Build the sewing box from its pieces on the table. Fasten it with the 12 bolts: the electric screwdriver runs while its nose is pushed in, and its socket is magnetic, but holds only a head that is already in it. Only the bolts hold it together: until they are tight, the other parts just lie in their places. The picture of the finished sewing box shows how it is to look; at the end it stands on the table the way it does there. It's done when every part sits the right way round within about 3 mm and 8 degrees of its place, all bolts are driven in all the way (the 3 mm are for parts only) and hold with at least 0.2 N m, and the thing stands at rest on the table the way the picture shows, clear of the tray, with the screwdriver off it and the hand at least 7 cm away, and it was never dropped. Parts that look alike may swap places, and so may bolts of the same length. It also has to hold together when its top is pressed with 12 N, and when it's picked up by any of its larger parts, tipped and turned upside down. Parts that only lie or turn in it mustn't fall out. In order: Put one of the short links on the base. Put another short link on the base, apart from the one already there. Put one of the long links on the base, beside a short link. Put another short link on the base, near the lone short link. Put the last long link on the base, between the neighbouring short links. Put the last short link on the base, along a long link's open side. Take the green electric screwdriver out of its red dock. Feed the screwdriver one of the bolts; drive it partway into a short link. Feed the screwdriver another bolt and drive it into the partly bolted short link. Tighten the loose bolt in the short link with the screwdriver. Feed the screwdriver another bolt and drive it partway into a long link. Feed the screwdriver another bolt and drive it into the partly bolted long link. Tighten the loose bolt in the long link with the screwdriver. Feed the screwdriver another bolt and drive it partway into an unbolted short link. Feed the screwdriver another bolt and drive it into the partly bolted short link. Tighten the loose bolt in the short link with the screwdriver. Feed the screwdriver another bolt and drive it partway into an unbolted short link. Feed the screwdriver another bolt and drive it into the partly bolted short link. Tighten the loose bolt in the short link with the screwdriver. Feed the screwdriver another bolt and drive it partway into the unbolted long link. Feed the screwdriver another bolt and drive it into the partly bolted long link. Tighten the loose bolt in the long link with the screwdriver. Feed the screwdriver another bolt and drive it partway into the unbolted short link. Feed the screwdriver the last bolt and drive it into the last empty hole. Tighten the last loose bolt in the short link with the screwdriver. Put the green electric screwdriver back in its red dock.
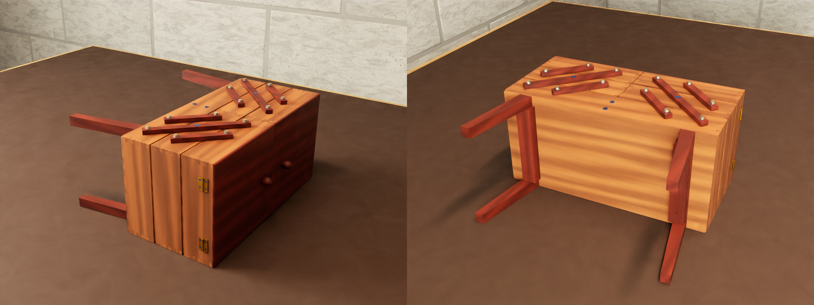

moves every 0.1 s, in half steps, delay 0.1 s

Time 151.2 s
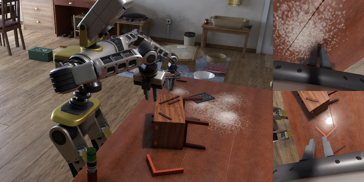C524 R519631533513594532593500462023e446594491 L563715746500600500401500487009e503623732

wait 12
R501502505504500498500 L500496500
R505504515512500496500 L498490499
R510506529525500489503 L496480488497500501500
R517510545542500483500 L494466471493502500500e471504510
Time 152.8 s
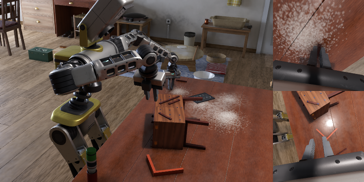C524 R520632537517590540593500462026e445597490 L563713745500600499401500487009e500624733

R524512554552500480500 L492456447484504500500e465500512
R526512555555500477500 L487454425478506498500
R526514558559500475500 L485456412475508499500
R526510558562500474500 L487454404473510498500
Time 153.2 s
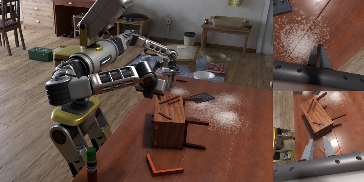C524 R526635549529563572593500463026e442607486 L560703731501599485400500491009e492625735

R525510557561500476500 L489454401472510500500
R525510557559500475500 L489454398472508500500
R522510553557500475500 L489452398471508501500
R520508549550500479500 L485452400471510501500
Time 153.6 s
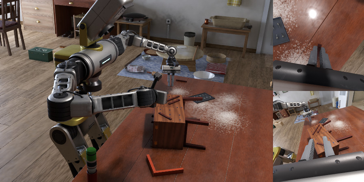C524 R530637561536521591593500464026e443621486 L558693709500594466400499498009e488625736

R518506544537502485500 L486452403469510500500
R515504541523502493500 L487450401469508500500e500508500
R511502537512500496500e522518506 L489448401471508501500
R506500525504500498500 L488448402473508502500e513504498
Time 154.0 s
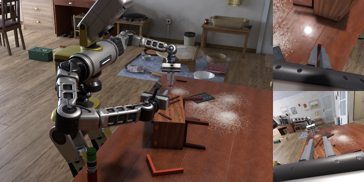C524 R534638570537501593593501463026e448630488 L555682688497585447400499505009e488626736

R504498512 L487448401473508502500
L485448400473510502500
L486444399471510501500
R500502500 L484448402472508504500
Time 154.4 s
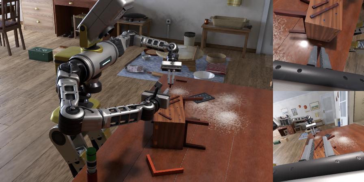C524 R534638571537500593593500463026e449631488 L552670666491572432401499512009e492625735

L482450401472508504500
L481450398472510504500
L483450399472508504500
L484450402474508505500
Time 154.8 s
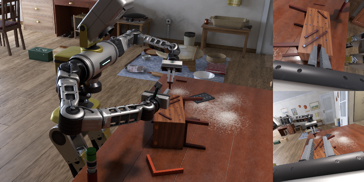C524 R534638571537501593593500463026e450631488 L549660644485557419402499518009e500622733

L485448405474508505500
L486448406474508505500e553470473
L488448407473508507500
L489448405473508507500e563466461
